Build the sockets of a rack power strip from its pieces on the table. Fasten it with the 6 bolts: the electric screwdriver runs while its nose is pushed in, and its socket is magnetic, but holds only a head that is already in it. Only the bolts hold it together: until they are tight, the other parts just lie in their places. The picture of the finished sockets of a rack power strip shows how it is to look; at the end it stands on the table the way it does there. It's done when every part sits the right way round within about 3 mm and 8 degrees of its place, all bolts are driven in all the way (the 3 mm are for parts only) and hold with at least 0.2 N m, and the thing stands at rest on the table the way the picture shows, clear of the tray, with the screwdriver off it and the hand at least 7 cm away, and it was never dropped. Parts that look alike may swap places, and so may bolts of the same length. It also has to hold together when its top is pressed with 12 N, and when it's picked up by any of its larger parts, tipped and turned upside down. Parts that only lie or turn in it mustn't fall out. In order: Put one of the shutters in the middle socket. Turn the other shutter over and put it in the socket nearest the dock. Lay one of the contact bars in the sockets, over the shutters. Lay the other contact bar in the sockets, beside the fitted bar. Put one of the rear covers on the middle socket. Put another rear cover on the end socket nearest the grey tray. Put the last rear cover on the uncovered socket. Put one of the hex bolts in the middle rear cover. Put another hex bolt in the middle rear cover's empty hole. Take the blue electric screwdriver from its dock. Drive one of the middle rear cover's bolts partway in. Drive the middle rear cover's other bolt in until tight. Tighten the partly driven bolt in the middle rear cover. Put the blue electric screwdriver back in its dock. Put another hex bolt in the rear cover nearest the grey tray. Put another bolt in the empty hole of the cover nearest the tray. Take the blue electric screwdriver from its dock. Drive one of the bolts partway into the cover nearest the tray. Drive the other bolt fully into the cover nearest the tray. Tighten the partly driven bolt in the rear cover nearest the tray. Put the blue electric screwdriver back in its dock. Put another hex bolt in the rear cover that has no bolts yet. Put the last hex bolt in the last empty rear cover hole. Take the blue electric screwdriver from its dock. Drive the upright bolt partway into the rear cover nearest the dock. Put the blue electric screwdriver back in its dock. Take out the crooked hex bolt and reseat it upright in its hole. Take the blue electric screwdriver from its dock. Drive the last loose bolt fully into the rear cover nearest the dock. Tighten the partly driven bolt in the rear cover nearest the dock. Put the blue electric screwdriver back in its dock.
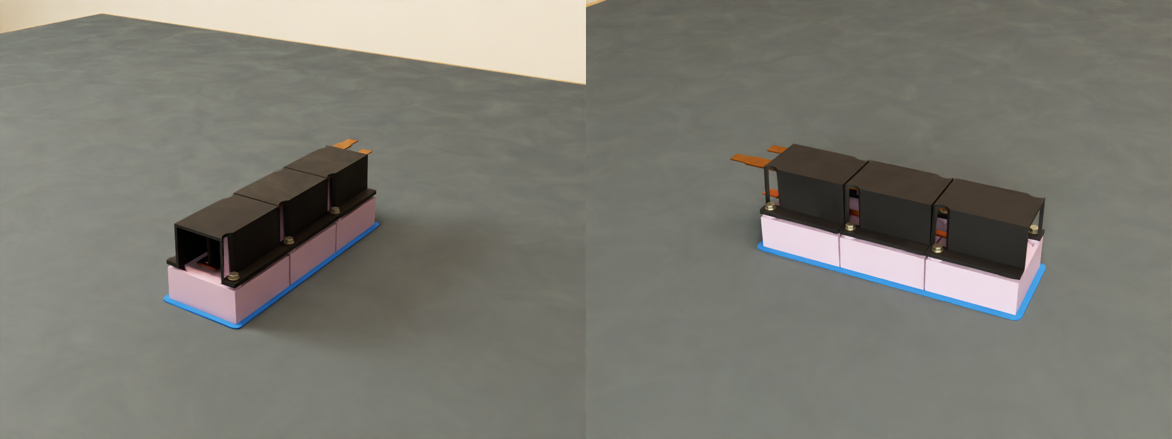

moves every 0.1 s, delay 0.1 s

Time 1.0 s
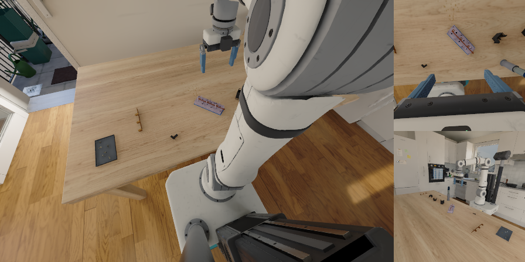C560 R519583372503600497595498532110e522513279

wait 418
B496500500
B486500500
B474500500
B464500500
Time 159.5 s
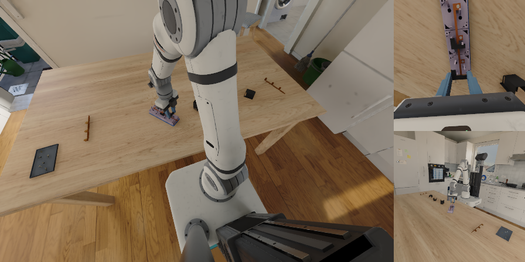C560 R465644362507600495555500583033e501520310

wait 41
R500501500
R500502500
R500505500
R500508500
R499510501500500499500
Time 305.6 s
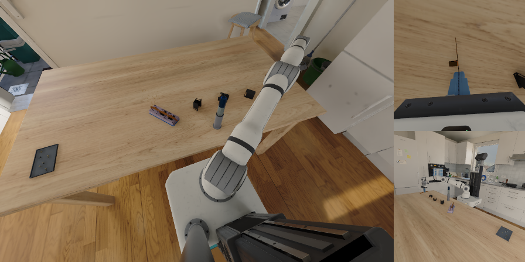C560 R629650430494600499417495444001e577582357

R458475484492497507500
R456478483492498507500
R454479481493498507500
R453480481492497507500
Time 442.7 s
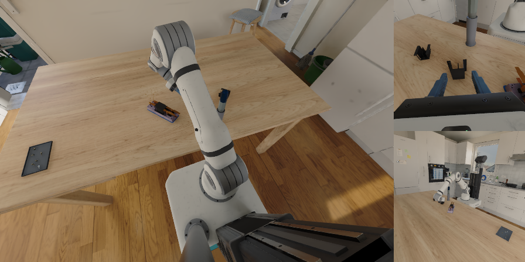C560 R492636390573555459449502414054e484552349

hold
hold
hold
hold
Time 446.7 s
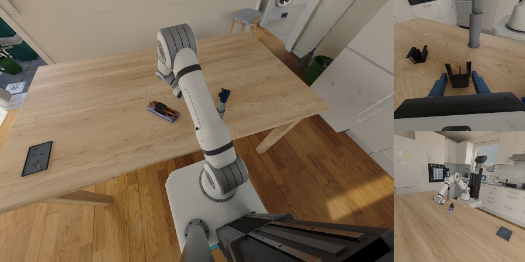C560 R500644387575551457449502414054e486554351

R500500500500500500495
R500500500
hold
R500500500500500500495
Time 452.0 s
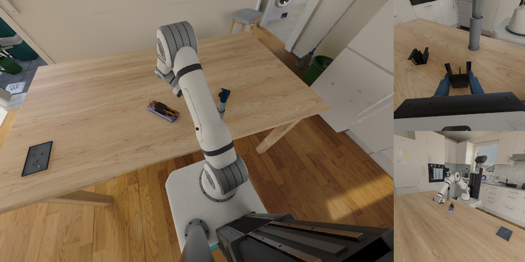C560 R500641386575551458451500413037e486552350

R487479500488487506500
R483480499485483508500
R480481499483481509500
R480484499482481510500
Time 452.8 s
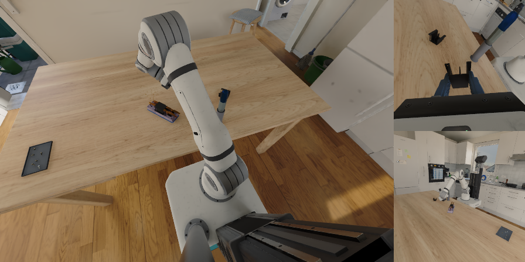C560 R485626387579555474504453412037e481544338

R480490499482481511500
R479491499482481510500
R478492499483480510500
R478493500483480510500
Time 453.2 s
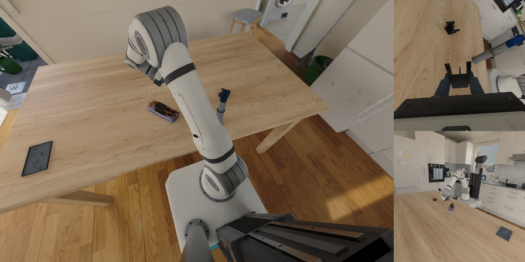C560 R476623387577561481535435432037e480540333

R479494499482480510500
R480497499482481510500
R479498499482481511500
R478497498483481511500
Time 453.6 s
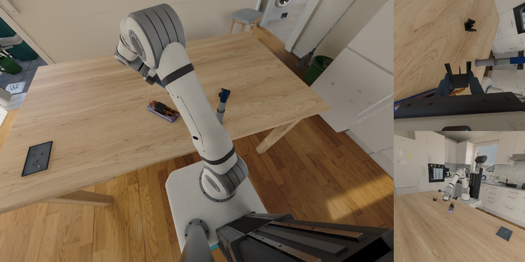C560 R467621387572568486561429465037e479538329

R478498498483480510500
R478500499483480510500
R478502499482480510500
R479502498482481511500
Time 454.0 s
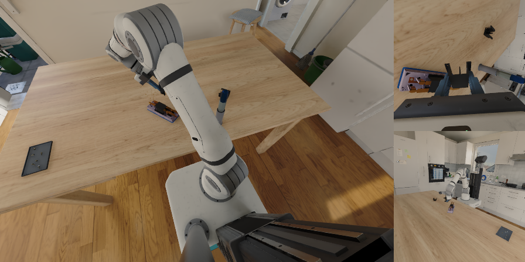C560 R457621386565575488576435503037e478538328

R479503497482481511500
R479504497483480510500
R478505497483480510500
R478506497482480510500
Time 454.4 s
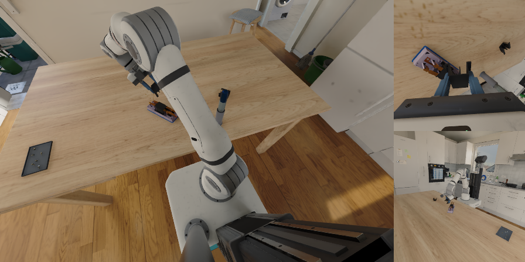C560 R448623385557581485578452541037e476539328

R478507497482481511500
R479508496483481511500
R480509496484481510500
R481511496485482509500
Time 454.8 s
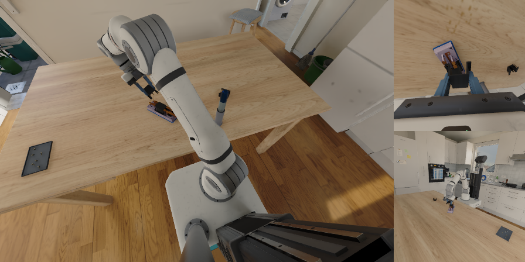C560 R438626383549584479567478571037e473543330

R485514497487487507500
R491514499492491505500
R495511500496495503500
R498507499498498501500
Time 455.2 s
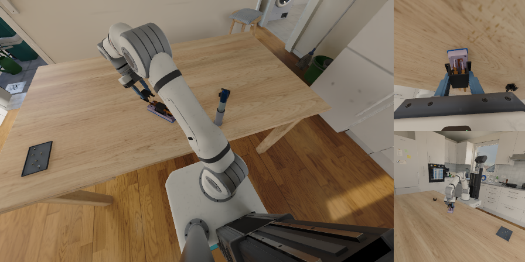C560 R433631382546585474554496584037e470548333

R499504500
hold
R500500500
hold
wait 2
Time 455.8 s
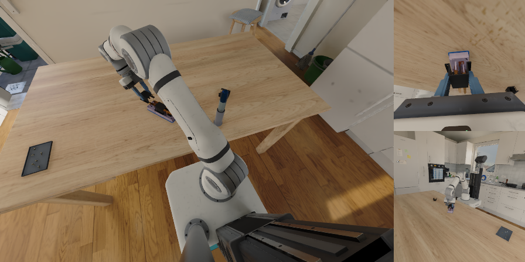C560 R432633382546585474554497584037e469549334

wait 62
R501500499
R505501497
R512503494499500501500
R517505491499500502500
R514505491
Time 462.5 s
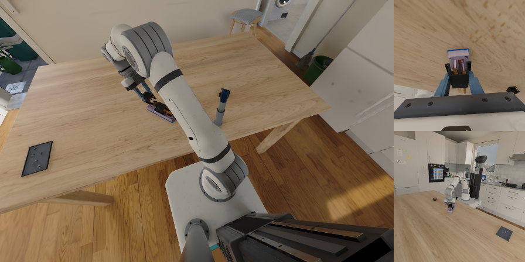C560 R435634380545585473554498584037e470547333

R507502495
hold
hold
hold
hold
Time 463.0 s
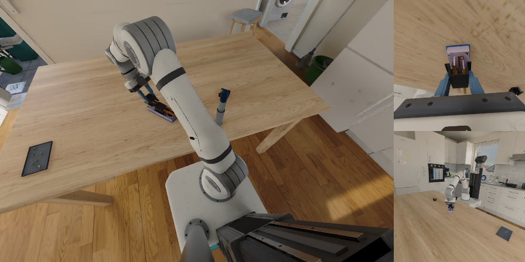C560 R438635379544585473554499584037e473544332

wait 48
R501503500
R501510500e500510500
R500515500e500517500
R499514500
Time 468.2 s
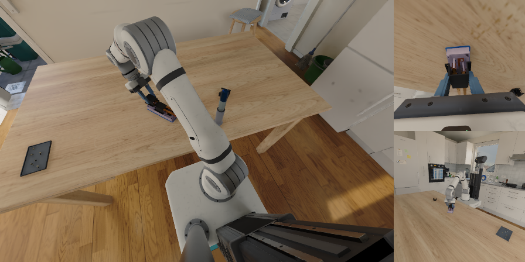C560 R438636379544585473554499584037e473543332

R500507500e500508499
hold
hold
hold
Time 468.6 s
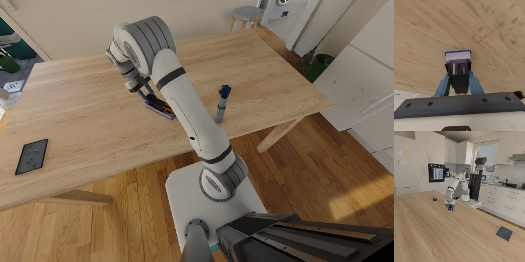C560 R438635379544585473554499584037e473544332

hold
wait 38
R500498499
R500491499e500492500
R500484500e500485500
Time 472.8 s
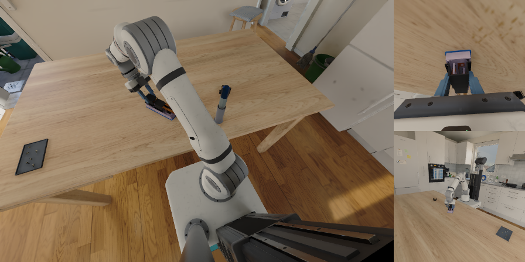C560 R438635378544585473554499584037e473544332

R500481500e500481501
R500485500
R500492500e500491501
hold
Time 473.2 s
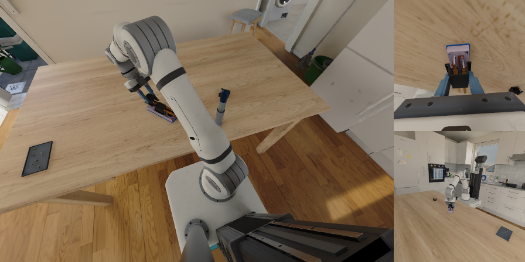C560 R438634378544585473554499584037e473544332

hold
hold
hold
hold
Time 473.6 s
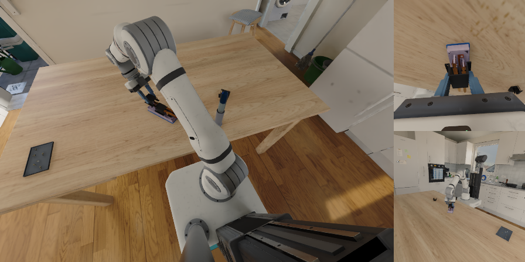C560 R438635379544585473554499584037e473544332

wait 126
R500503500
R500510500e500511500
R500517500e500518500
R500518500e501520499
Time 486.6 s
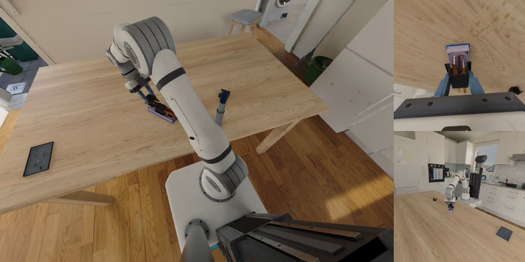C560 R438636379544585473554499584037e472544332

R500512500
hold
hold
hold
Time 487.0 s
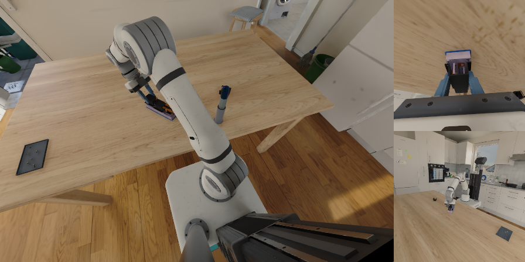C560 R438636379544585473554499584037e473544332

hold
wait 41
R500502500
R500506500e500507500
R500508499
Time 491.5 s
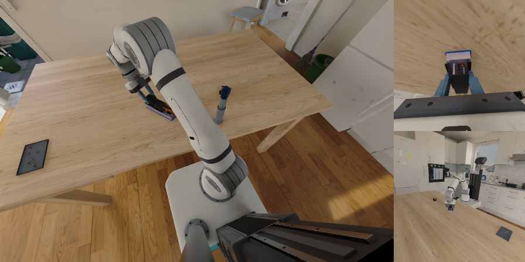C560 R438636379544585473554499584037e472544332

hold
hold
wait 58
R501500501
hold
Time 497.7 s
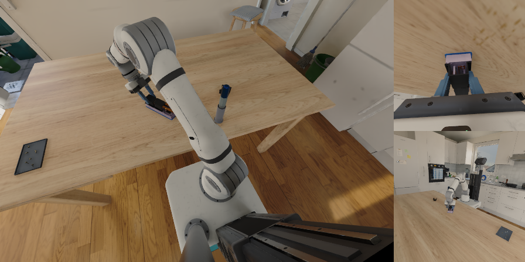C560 R438636378545585473554499584037e472545332

hold
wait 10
R500500500500500500514
R500500500500500500511
hold
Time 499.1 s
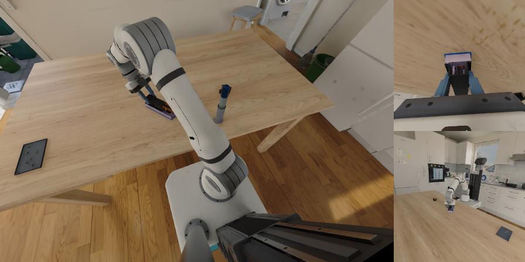C560 R438636379545585473554499584037e472545332

hold
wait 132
R501498499
R501495499
R500489500
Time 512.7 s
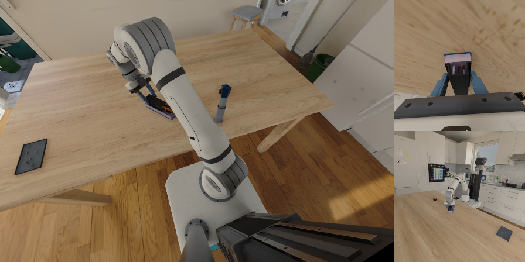C560 R438636379545585473554499584048e473544332

R499484501
R500478499501500501500
R503475496501500502500
R507475492504500506500
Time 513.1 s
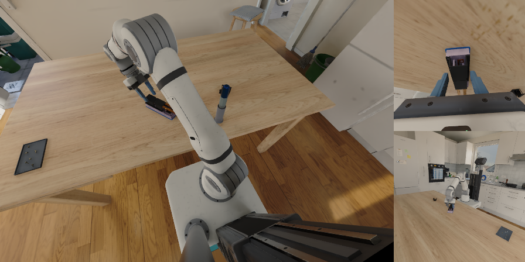C560 R438630379544586473554499584048e474542330

R511478487507500510500
R517481479510500515500
R521484474512500519500
R522487473512500519500
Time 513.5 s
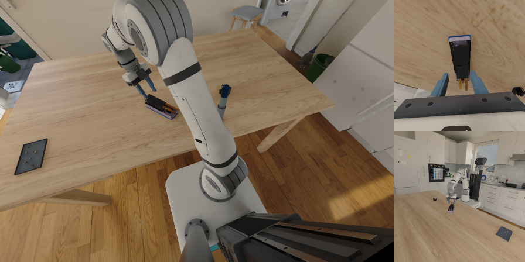C560 R443620373531593482554498584048e486529319

R520489475511500517500
R513492482508500513500
R508494488505500509500
R503498495
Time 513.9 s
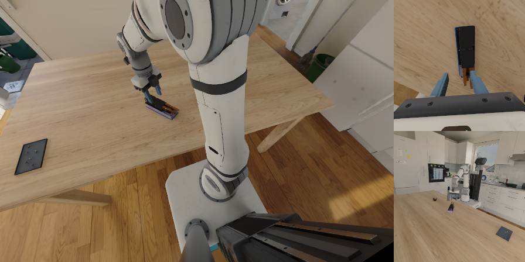C560 R451615363507600497554498584048e504517300

hold
R500500500500500500500
hold
hold
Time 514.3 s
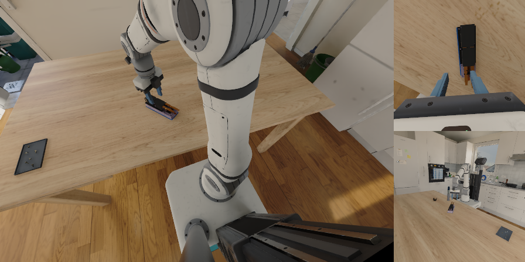C560 R452615361504600499554499584048e507516297

hold
hold
R500499500
R500496500
R500491500e501493499
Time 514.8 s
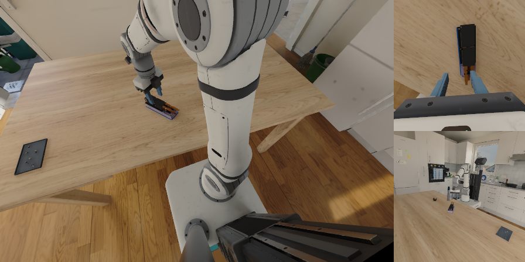C560 R452615361504600499554499584048e507516297

R500484500e500484500
R500478500e499477501
R500475500e499473501
R500471500e500470500
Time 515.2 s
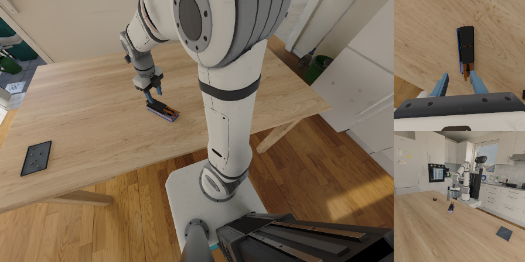C560 R452614361504600499554499584048e507517297

R500467500e499465501
R500465500e499460502
R500464500e497455503
R500464499e496451504
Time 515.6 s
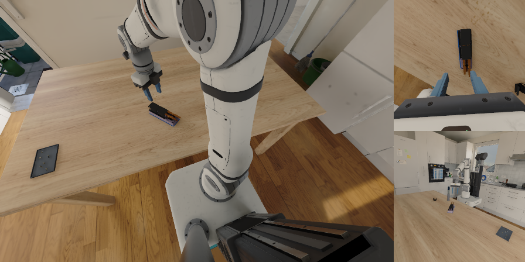C560 R452610362504600499554499584048e508516296

R500466499e495447506
R500469500e494446507
R501473500e493446508
R501478500e492448509
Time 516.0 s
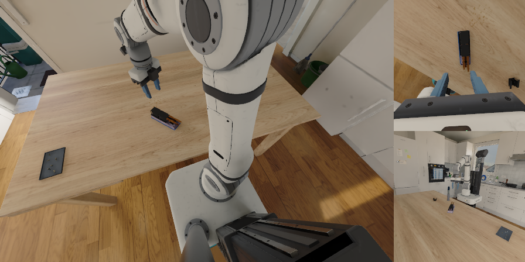C560 R452606361504600499554499584048e509516295

R500484499e492453509
R500490500e492460509
Re493470508
Re495479506
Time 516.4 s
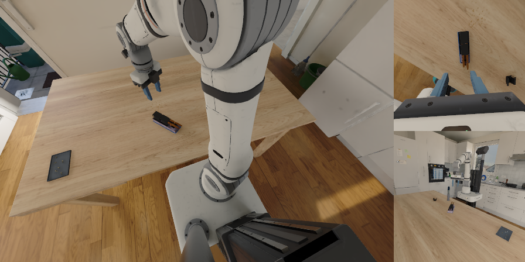C560 R452610362504600499554499584048e508516295

hold
hold
hold
hold
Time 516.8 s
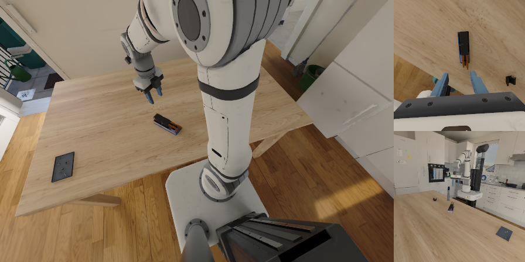C560 R452615361504600499554499584048e507516297

hold
B500500499
R501499501500501500500 B500500495
R504499503 B500500488
R508500506500502500500 B500500478
R513500509500504500500 B500500468
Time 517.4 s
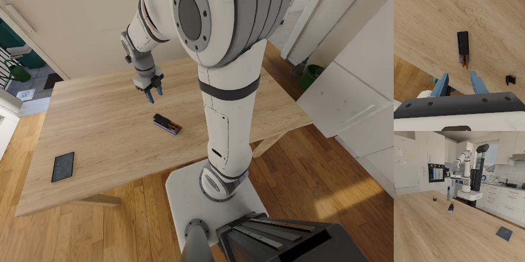C560 R453614362504600499555498584048e507516297

R515500511500505500500 B500500458
R516500510500504500500 B500499449
R515500510500504500500 B500499441
R515500509500504500500 B500499433
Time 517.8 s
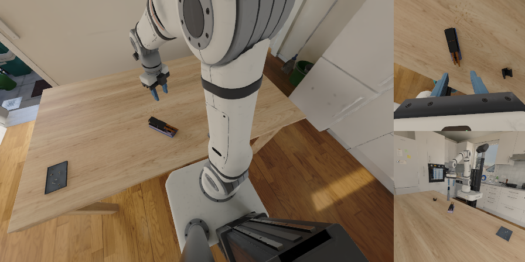C560 R458614366503600499560499580048e509515298

R515500509500504500500 B499498425
R515500509500504499500 B499498416
R516499508500504499500 B500497408
R516500509500504500500 B500496401
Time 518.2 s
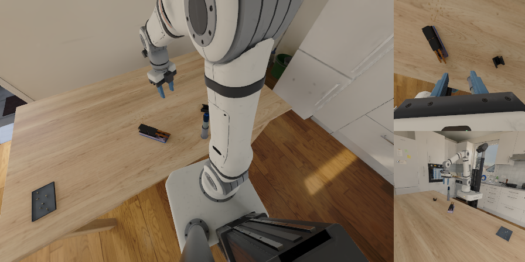C560 R465614370504600499564499577048e510515299

R515501509500504500500 B498497393
R513499505501503500500 B499495390
R512499505501502500500 B502491390
R511501508 B501493388
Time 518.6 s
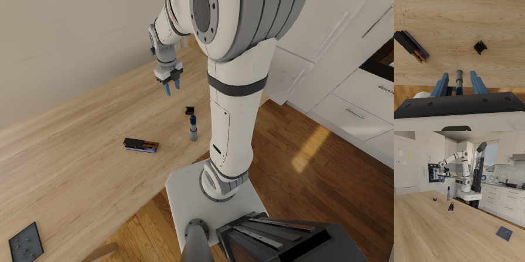C560 R471614374504600499568498573048e512515300

R504499500500501500500 B499493383
R504498498 B502488387
R508502506 B502487384
R505501503500501500500 B499489378
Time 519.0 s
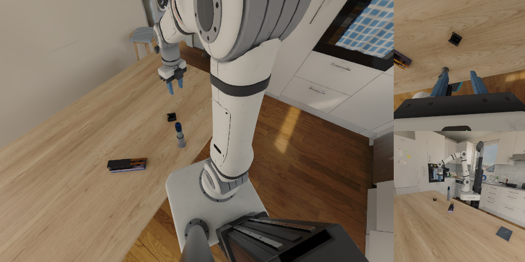C560 R474614375503600499569499572048e512515299

R504497497 B502485381
R505501504500500500500 B504482391
R498502503499499500500 B499487394
R490496489501499499500 B499484393
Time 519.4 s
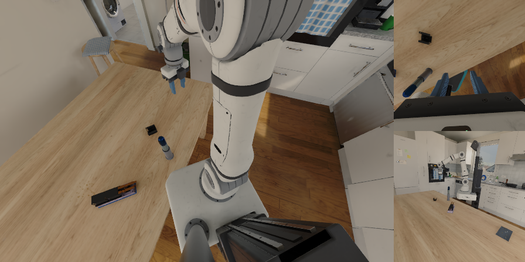C560 R476615375503600498570499572048e511515296

R497500498500498500500 B501478406
R499503503499497500500 B498481405
B499479402
R497499496501499500500 B503473421
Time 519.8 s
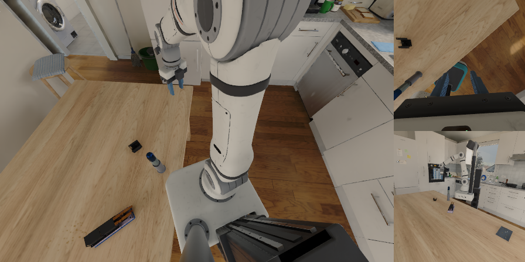C560 R474615374504600498568499574048e512515299

R496504503499497501500 B500478433
R481498486501495500500 B497478433
R485498489 B497474440
R497501500499498500500 B495474438
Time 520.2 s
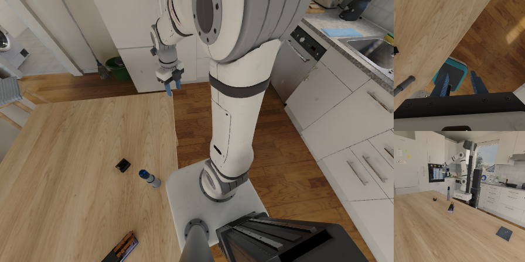C560 R471614372504600500564498576048e513515300

R499500498 B494474434
B495472440
R501501501500499500500 B496471448
R494500497500498500500 B496472455
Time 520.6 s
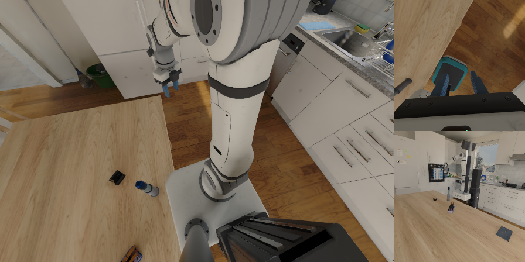C560 R469614371504600499563498578048e511515298

R489498491501497500500 B497470464
R489500493500496500500 B497470476
R486501491500496500500
R487499490500496500500 B494469486
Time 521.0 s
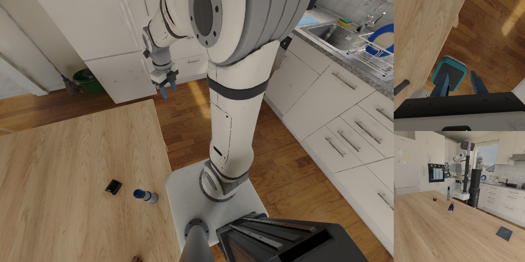C560 R466614368504600499560498580048e511515296

R491500494500497500500 B488469490
R495500495500498500500 B481470488
R498499496 B474471485
R501499499 B467471483
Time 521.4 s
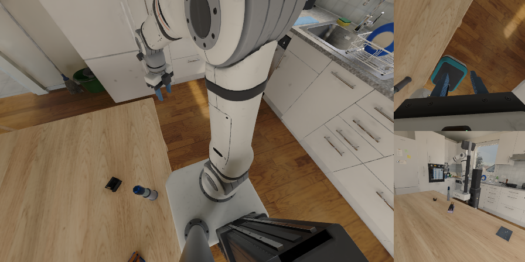C560 R462614365504600499556498583048e510515296

R502499501500501500500 B461472482
B455473481
B450474481
B447475481
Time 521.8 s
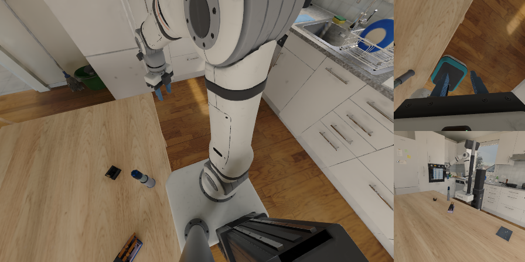C560 R462614366504600499556498583048e510515296

B444475481
R499500499 B441476481
R498499499 B440477481
R498499499 B440478482
